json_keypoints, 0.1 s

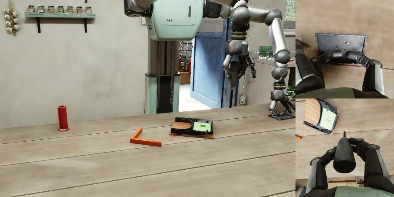R 569 84 1030, -2 0 -100, 0 100 0, 27, tips 0 -23 144, 23 18 146, 0 22 146, -23 78 145. L 437 480 765, 17 1 -99, 5 -100 0, 9, tips 0 15 129, 23 -103 129, 0 -12 130, -23 -103 129. Base. Camera 1482 -562 1211, -93 27 -26, 28 96 0
{"right": {"points": [571.5, 83.8, 1149.9, 568.8, 60.9, 1029.9, 568.8, 107.6, 1030.1], "thumb": [0.0, -22.9, 144.3], "index": [23.0, 18.2, 146.1], "middle": [0.0, 21.5, 146.4], "ring": [-23.0, 78.0, 144.8]}, "left": {"points": [416.8, 479.5, 883.0, 438.1, 465.7, 764.8, 436.6, 494.8, 764.7], "thumb": [0.0, 14.6, 128.7], "index": [23.0, -102.7, 128.9], "middle": [0.0, -12.3, 130.5], "ring": [-23.0, -102.6, 129.1]}, "base": [0.0, 0.0, 0.000]}

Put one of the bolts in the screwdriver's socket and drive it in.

{"right": {"points": [571.3, 83.7, 1151.0, 568.6, 68.2, 1031.0, 568.6, 100.2, 1031.1], "thumb": [0.0, 4.5, 133.0], "index": [23.0, -5.5, 135.3], "middle": [0.0, -2.9, 136.4], "ring": [-23.0, 77.8, 144.8]}, "left": {"points": [416.4, 479.7, 881.6, 437.9, 465.8, 763.5, 436.3, 495.0, 763.4], "thumb": [0.0, 14.4, 128.7], "index": [23.0, -102.6, 128.7], "middle": [0.0, -12.5, 130.6], "ring": [-23.0, -103.1, 129.4]}, "base": [0.0, -0.2, 0.000]}
